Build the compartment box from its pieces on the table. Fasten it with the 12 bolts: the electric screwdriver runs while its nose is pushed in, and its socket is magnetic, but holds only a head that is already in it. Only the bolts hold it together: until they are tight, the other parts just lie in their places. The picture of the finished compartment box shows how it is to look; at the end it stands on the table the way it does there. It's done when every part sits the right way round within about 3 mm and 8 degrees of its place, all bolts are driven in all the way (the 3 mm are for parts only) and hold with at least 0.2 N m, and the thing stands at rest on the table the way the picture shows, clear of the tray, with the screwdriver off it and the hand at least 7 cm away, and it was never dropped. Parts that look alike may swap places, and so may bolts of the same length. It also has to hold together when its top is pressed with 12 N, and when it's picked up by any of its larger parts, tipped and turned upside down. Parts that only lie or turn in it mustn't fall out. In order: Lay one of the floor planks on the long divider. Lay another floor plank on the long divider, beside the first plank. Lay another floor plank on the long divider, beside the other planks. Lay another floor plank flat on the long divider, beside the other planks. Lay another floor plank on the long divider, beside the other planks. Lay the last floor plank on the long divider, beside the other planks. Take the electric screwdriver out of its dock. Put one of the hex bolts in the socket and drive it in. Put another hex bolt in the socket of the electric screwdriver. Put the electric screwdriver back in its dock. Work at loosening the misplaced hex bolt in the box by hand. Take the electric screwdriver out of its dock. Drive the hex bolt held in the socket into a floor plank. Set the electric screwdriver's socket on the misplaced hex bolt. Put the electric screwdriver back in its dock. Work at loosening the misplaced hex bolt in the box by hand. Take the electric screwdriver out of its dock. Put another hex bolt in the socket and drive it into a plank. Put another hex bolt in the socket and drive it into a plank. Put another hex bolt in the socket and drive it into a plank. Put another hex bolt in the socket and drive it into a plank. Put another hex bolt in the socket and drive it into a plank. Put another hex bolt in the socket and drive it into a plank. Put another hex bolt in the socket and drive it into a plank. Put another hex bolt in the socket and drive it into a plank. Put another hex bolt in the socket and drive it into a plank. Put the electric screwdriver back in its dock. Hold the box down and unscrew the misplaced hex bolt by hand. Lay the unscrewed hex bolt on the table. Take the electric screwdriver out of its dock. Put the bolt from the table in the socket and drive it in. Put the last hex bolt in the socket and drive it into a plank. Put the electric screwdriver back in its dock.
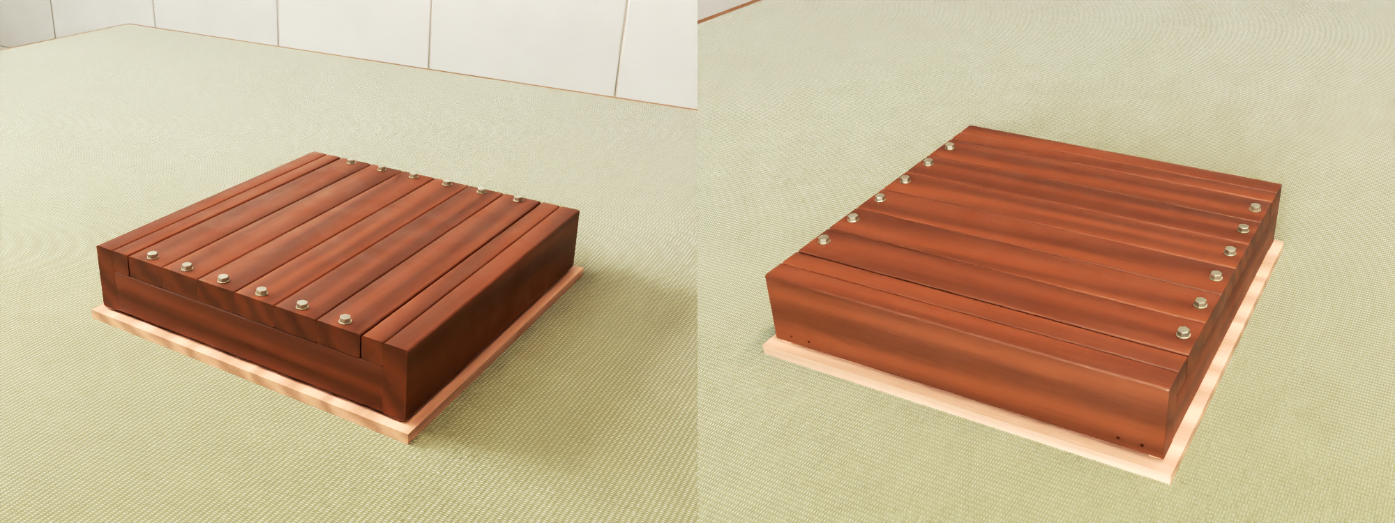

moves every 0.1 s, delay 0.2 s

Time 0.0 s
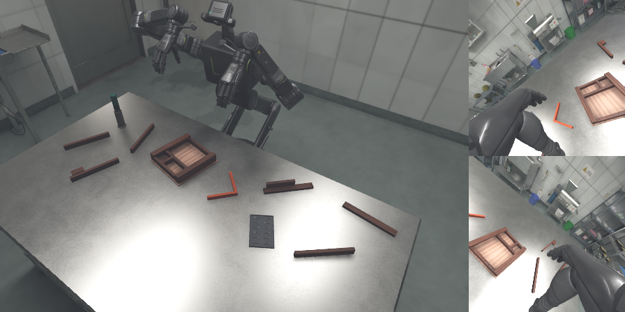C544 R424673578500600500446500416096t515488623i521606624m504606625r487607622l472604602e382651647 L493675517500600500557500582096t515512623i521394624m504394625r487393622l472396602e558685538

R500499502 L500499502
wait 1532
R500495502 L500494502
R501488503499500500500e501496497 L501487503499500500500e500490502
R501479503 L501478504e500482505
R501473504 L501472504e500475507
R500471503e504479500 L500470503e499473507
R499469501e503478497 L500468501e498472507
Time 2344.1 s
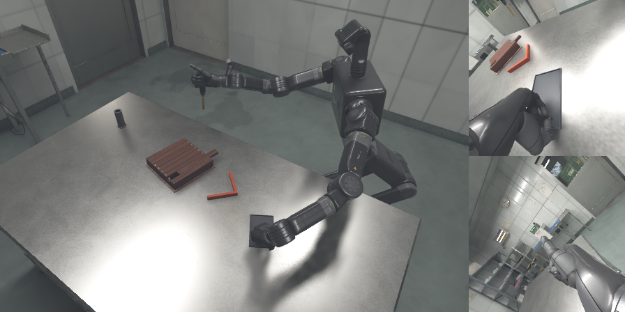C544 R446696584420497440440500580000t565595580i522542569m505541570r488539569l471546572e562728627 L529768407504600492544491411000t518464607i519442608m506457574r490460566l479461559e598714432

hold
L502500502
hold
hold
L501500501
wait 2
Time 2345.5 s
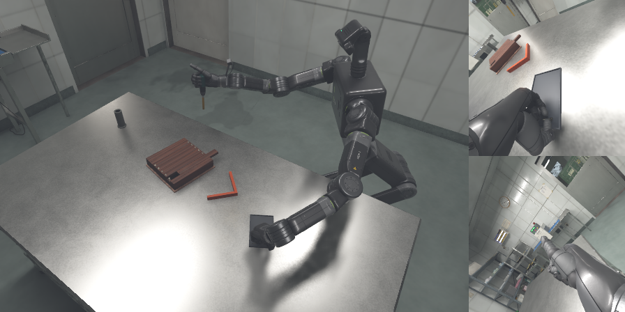C544 R446696584420497440440500580000t565595580i522542569m505541570r488539569l471546572e562728627 L529768408504600491544490411000t517465606i519442607m506457574r490460566l479461559e598715432

Li499498502
hold
hold
hold
Li499497502
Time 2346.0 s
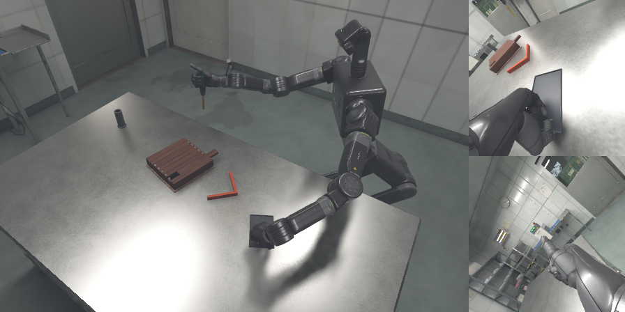C544 R446696584420497440440500580000t565595580i522542569m505541570r488539569l471546572e562728627 L529768409504600492544491411000t517465607i519443607m506457574r490460566l479461559e598715432

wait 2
Lt500497499i500502501e496508504
Lt500495500i500504501
Li501505500
Lt500496500i501505500
Lt500496500
Lt500499498i500501499
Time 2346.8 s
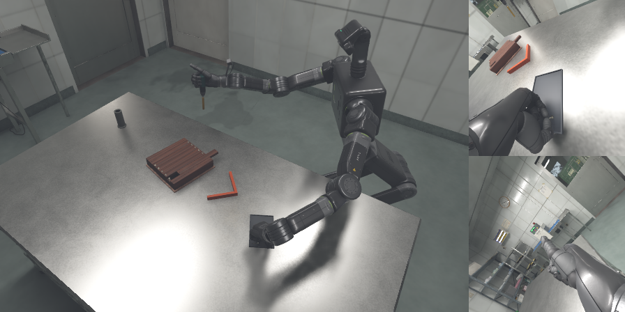C544 R446697584420497440440500580000t565595580i522542569m505541570r488539569l471546572e562728627 L528768409504600492544491411000t517461607i519446608m506457574r490460566l479461559e597717433

Lt501497497i500503498m500500498r500499498l500500499
Lt501494495i501506496m500500497r500500497l500500497
Li501505497m500500497l501500497
Lt501494497m500500497r500500497
Lm500500497r500500497l501499498
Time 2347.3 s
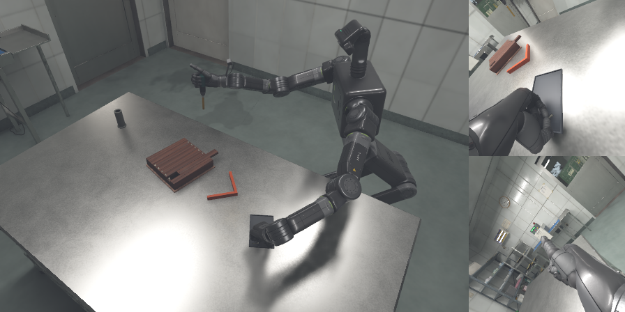C544 R446696584420497440440500580000t565595580i522542569m505541570r488539569l471546572e562728627 L528768409504600492544491411000t518460606i519447607m506457572r490460564l479461558e597717433

Lt500497499i500504499m500500497l500500498
L502497500i500503499m500500497r500500497l500500498
L502495500m500499498r499499498l500499498
L501492501
L501490502t500496498i501504498m500499499r499498499l500499499
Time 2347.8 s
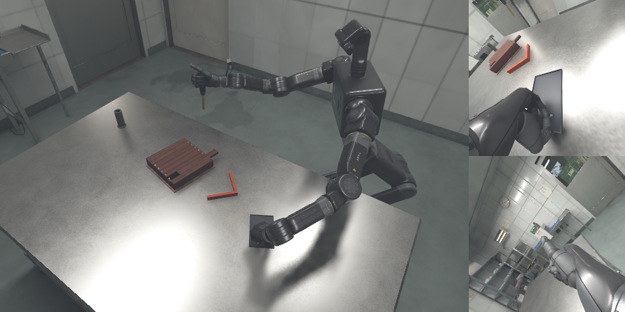C544 R446696584420497440440500580000t565595580i522542569m505541570r488539569l471546572e562728627 L529768409504600492544491411000t518460606i519448608m506457567r491460560l479461554e597717433

L502491502m500500499
L502494501m500500498r500499499
Lr500499498l500500499
hold
hold
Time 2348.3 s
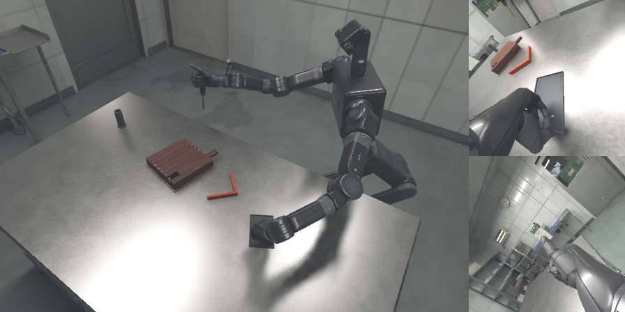C544 R446696584420497440440500580000t565595580i522542569m505541570r488539569l471546572e562728627 L529765409504600492544491411000t518460606i519448608m506456565r490458558l479459553e598716432

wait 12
R504496498500499500500 L501492501
R507493494500497501500 L501483501t500497499
R508491491500496501500 L500476504501500500500
R509491491500496501500 L499475508502499499500
R510489489499495501500 L495475515504498497500
